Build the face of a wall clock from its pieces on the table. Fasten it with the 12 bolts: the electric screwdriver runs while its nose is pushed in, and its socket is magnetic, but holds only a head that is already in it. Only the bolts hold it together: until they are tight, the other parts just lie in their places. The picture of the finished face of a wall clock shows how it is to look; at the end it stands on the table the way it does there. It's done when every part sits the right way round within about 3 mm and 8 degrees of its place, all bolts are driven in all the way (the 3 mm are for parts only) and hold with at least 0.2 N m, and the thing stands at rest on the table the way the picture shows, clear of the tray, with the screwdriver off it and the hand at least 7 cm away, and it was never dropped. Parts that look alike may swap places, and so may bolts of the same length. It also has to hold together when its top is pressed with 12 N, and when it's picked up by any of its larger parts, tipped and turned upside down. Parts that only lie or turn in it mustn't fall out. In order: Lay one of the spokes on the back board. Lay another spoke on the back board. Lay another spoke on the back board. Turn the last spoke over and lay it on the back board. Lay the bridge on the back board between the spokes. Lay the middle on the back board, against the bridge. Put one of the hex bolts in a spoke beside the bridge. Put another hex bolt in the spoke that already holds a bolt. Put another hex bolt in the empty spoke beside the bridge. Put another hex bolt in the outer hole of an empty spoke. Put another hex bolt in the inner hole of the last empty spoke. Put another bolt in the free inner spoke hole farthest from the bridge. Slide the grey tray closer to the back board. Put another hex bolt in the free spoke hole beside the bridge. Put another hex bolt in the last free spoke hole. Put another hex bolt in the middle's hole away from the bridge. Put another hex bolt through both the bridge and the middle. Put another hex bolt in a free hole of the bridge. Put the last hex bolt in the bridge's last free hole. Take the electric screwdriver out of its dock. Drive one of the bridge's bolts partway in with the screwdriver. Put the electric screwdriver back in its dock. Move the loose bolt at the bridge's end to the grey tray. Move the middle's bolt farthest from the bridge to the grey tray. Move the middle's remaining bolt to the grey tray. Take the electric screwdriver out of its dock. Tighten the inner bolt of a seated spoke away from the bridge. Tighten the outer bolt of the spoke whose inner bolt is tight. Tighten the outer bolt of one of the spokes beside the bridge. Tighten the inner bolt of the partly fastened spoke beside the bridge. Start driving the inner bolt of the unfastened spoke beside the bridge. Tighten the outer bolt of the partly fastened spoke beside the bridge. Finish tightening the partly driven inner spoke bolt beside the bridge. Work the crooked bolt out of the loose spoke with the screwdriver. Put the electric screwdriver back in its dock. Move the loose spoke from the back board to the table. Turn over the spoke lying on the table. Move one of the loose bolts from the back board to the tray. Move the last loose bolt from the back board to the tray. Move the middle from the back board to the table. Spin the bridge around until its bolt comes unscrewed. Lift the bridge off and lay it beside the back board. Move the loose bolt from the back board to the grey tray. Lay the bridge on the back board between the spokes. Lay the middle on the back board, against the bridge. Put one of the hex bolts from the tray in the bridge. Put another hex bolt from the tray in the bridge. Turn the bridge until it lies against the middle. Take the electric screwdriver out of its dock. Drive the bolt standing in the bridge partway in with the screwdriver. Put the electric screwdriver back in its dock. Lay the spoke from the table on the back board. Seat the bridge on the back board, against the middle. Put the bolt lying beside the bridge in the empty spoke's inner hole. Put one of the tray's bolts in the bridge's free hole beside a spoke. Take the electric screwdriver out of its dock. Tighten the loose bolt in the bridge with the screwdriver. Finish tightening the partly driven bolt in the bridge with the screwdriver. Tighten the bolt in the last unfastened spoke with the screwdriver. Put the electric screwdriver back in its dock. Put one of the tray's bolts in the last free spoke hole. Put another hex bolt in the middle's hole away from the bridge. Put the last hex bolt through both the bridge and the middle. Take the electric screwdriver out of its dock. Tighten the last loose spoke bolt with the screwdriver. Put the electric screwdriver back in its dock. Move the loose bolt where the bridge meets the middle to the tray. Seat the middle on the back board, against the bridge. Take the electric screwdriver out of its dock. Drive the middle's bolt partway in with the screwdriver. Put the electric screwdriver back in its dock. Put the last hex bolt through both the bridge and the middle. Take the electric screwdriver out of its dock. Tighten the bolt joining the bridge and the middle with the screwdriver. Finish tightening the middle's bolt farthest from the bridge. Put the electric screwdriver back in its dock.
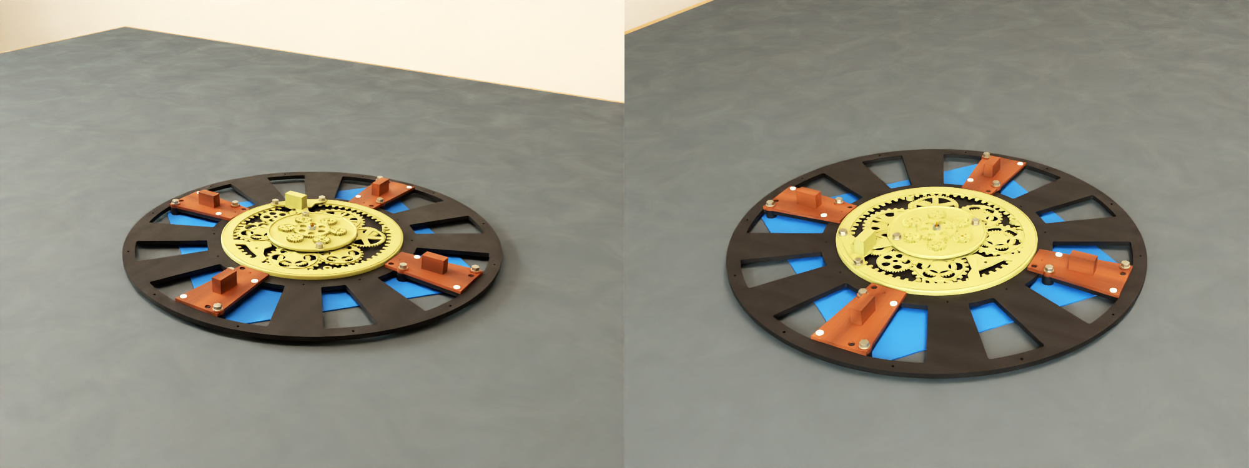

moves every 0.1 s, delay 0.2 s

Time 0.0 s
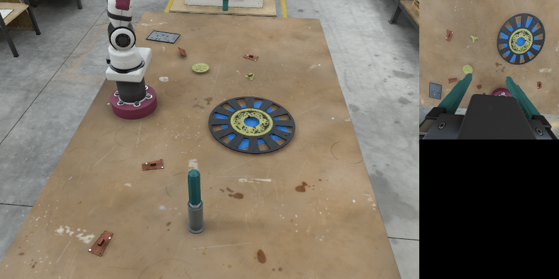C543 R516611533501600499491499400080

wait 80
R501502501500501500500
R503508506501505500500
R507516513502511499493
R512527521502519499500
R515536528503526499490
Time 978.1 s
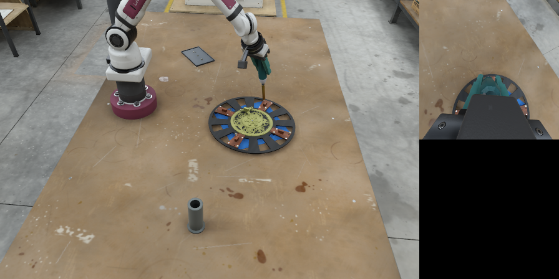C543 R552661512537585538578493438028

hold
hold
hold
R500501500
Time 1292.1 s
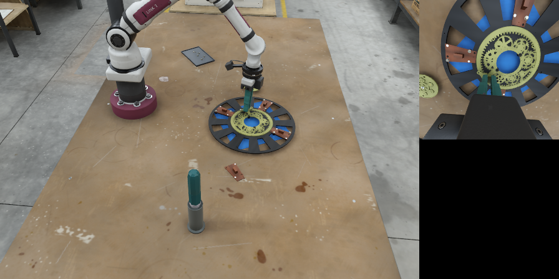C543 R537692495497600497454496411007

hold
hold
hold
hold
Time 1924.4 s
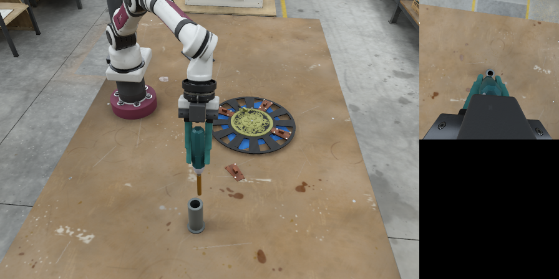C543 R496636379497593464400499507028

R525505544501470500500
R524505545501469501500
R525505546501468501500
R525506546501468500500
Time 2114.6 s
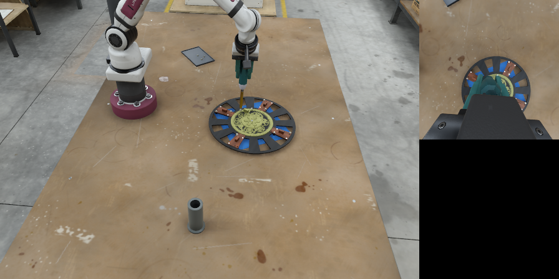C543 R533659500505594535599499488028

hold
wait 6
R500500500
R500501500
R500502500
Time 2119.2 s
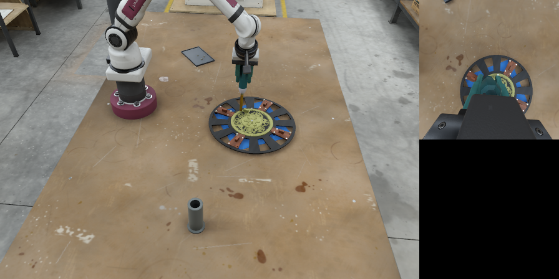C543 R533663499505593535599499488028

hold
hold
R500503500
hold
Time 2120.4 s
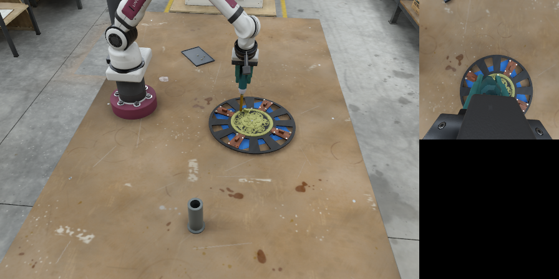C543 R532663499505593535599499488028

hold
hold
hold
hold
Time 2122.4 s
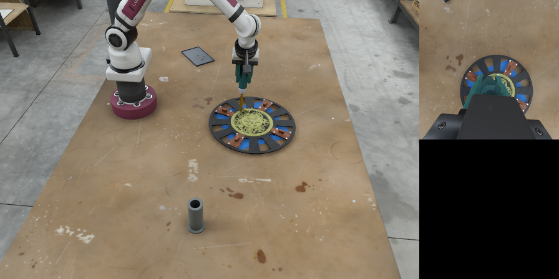C543 R533663500504594533599500488028

R501505518483500502500
R502507519482499503500
R503508518484500502500
R502507515487500501500
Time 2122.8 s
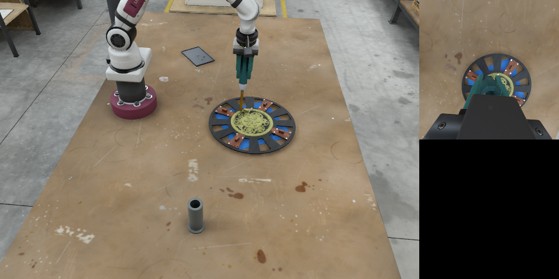C543 R533664507502600509599499489028

R501505512492500500500
R501501508496500500500
R501496504502500500500
R500489499507500499500
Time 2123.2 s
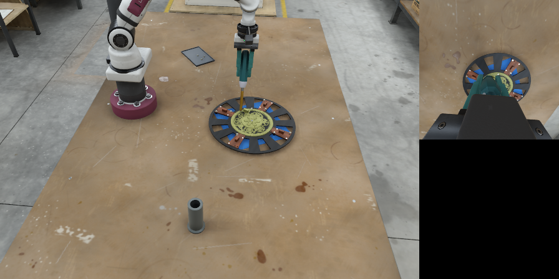C543 R534666513500599490599499489028

R502485495509502498500
R505487494508507496500
R510489492509514494500
R516488488512523492500
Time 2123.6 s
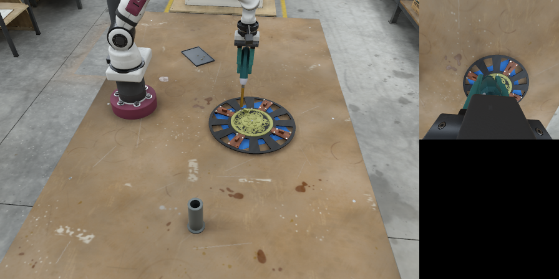C543 R535662512501600499599498486028

R520488485516529491500
R520491484517532492500
R517495485515529494500
R513499488511521497500
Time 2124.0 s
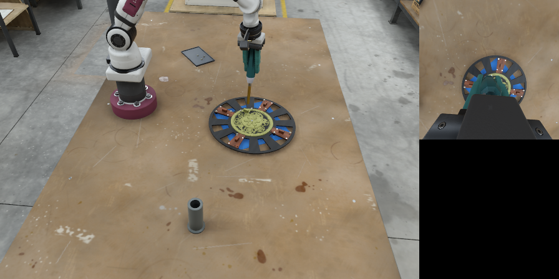C543 R541658507515598516588494453028

R508501492507513498500
hold
hold
R500499500500500500500
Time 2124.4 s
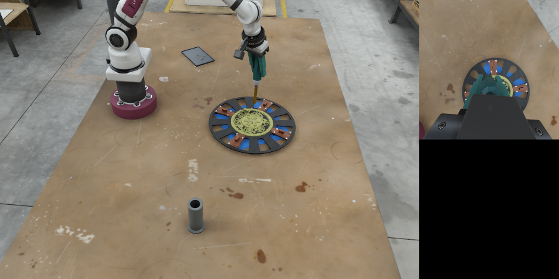C543 R546658503525594525572500430028

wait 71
R498500498
R495502496
R494503495
R495503495
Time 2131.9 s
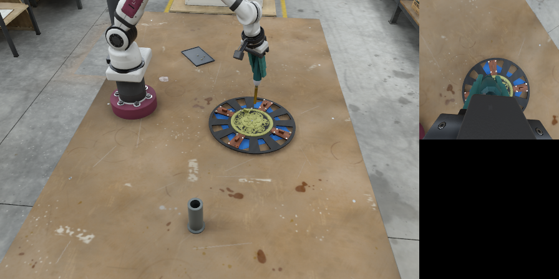C543 R546658502525594525571499430028

R496503497
R497503498
hold
hold
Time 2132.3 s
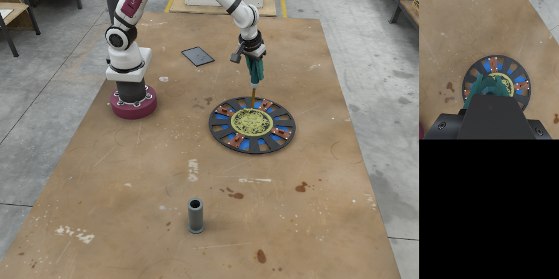C543 R544659501525594525571500430028

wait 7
R500499499
R500499498501500500500
hold
hold
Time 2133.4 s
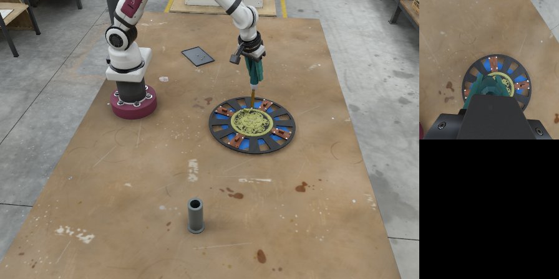C543 R544660500525594525571499430028

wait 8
R500501499
R500503499
R500503500
R499502500
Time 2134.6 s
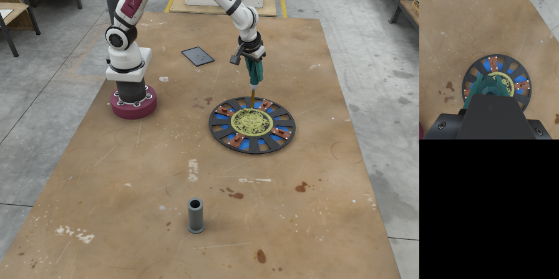C543 R544660500525593526571500430028

R499502500
hold
R500502500
R500503500
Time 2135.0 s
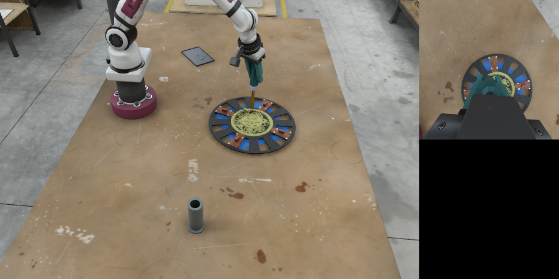C543 R543662500525593526571500430028

R500504500
hold
R500503500
R500503501
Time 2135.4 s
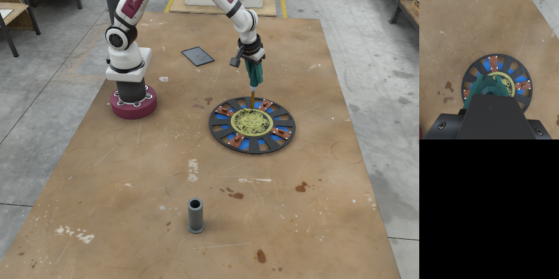C543 R543662500525593526571500430028

R500504500
hold
hold
hold
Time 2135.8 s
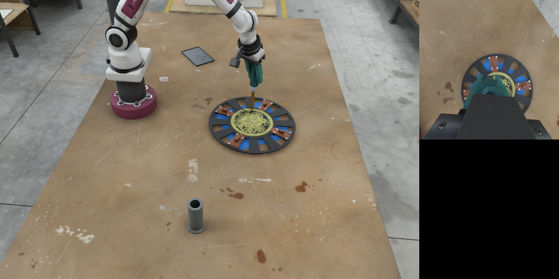C543 R543662500525593526571500430028

hold
R500503500
hold
hold
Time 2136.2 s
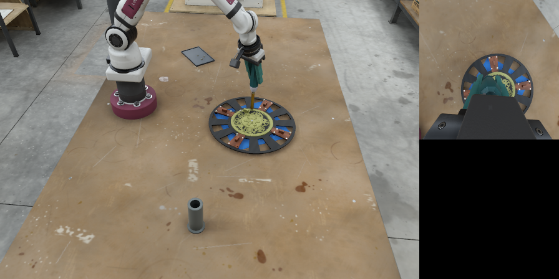C543 R543663500525593526571501430028

hold
hold
hold
hold
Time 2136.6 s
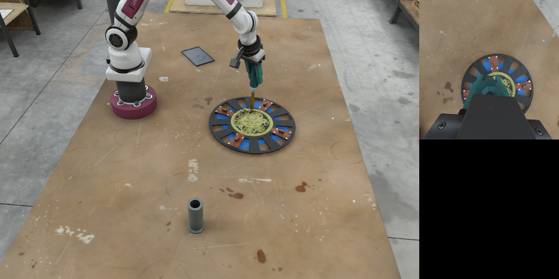C543 R543663500525593526571500430028

hold
hold
hold
R500503500
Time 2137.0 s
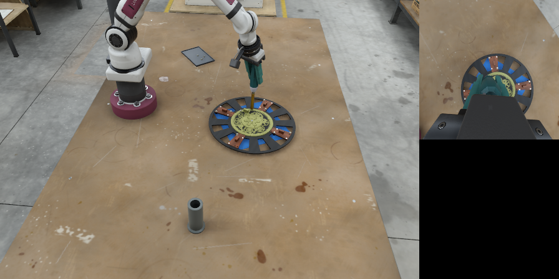C543 R543663500525593526571500430028

R500504500
hold
hold
R500503500
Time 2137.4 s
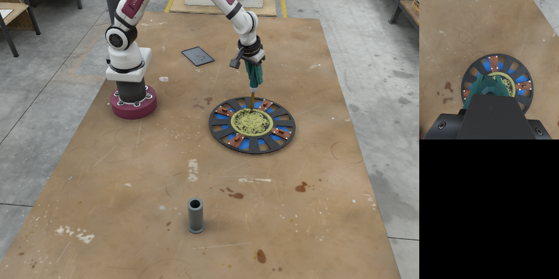C543 R543663500525593526571500430028

R500504500
hold
R500504500
hold
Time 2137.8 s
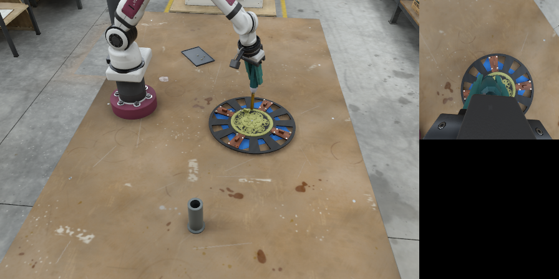C543 R544663500525593526571501430028

hold
hold
hold
hold
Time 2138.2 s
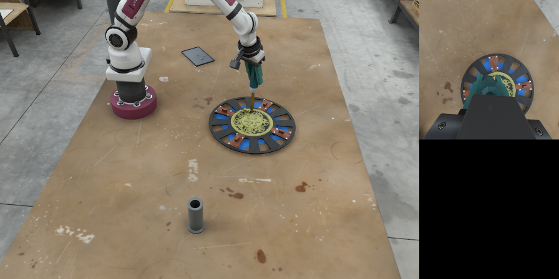C543 R544664500525593526571501430028

hold
hold
hold
hold
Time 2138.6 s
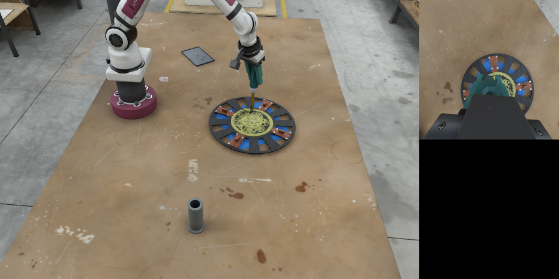C543 R544664500525593526571501430028

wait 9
R500503500500500500500
R499502497502500500500
R498500494505501499500
R495501489510501497500
R493503485515500495500
R492504482517500494500
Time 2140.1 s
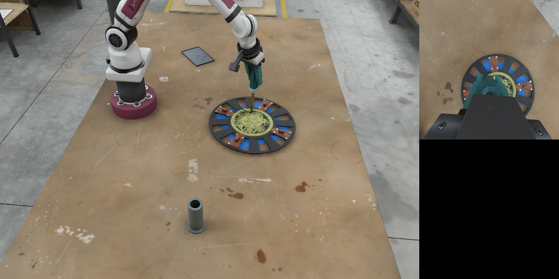C543 R543663498526591532571504430028

R492505482517501495500
R493506484514501496500
R495505487510500497500
R497503492506500498500
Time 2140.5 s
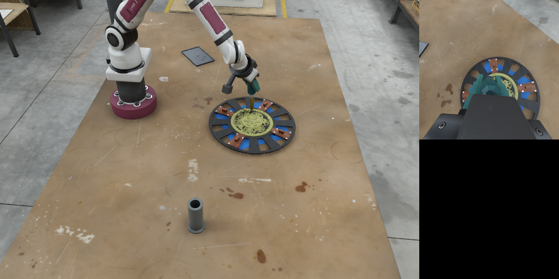C543 R540664490535577554572514432028

R498500495
R500494500496500502500
R500488503492499504500
R499488500492499503500
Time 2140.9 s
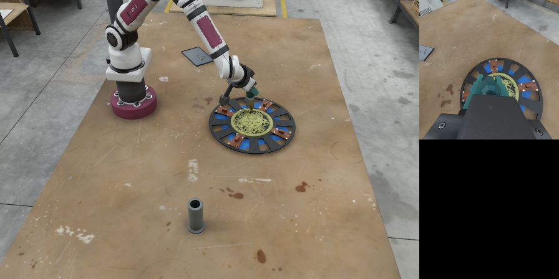C543 R539664487537571559572518433028

R496491492492498502500
R491492480490495503500
R486491470485493504500
R483493464482492505500
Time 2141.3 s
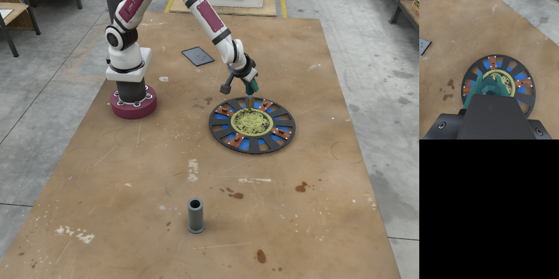C543 R538661486534579552573513433028

R482497463481492506500
R485501471485493505500
R491501481490496504500
R495500490495498502500
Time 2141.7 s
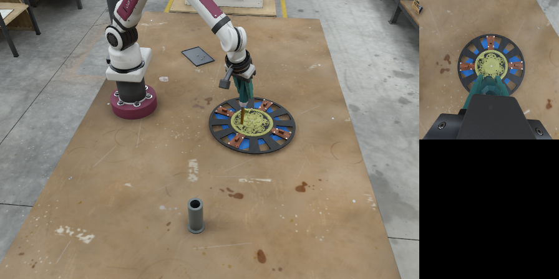C543 R532658471522592532580501440028

hold
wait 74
R499500499
R498501497
R498503497
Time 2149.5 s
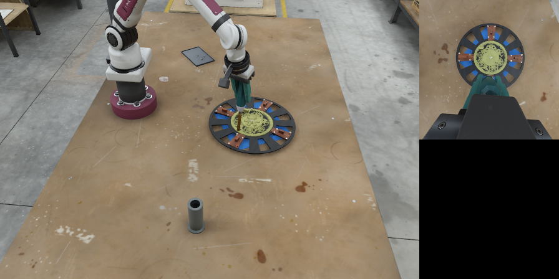C543 R530658468519594527582500442028

R498503497
R499503498
R499503499
hold
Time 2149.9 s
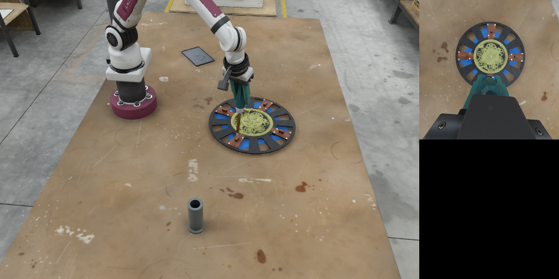C543 R529659467519594527582500442028

hold
hold
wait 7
R500501500
R500502500
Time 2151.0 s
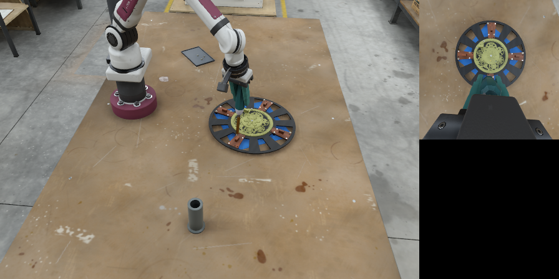C543 R529661466519594527582500442028

R500502500
R500501500
R499501500
R499502500
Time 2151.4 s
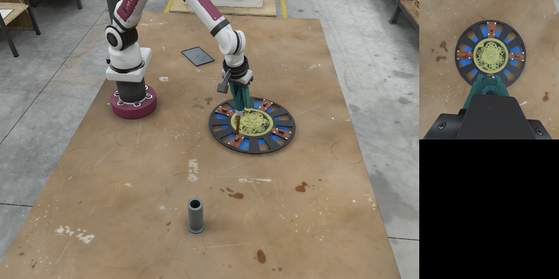C543 R529661466519594527582500442028

R499503500
hold
R500503500
hold
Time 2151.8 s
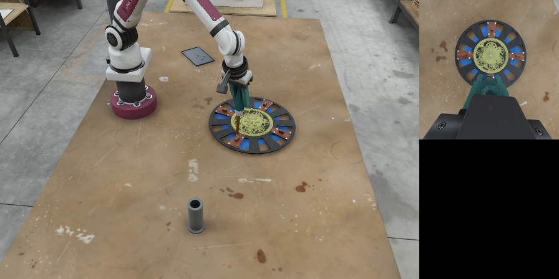C543 R529662466520594527582499442028

R500504500
hold
R499503500
hold
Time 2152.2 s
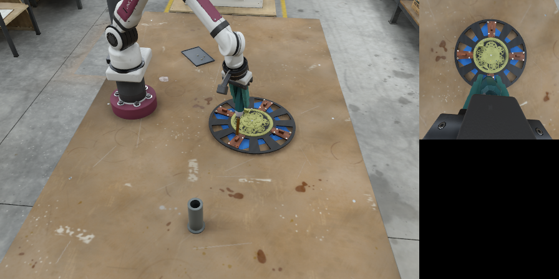C543 R529662466519594526582499442028

R500503500
hold
hold
hold
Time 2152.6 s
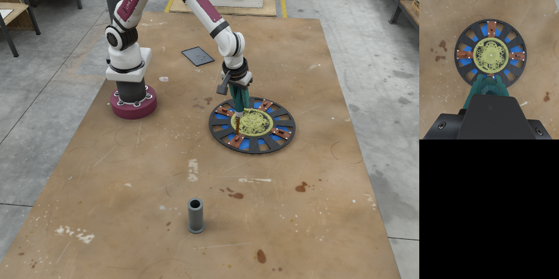C543 R529663466519594527582500442028

R500503500
hold
hold
R499503500
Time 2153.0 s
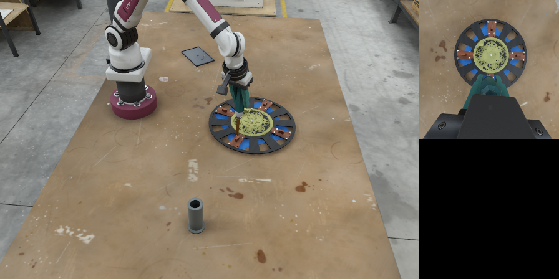C543 R529663466519594527582500442028

hold
hold
hold
hold
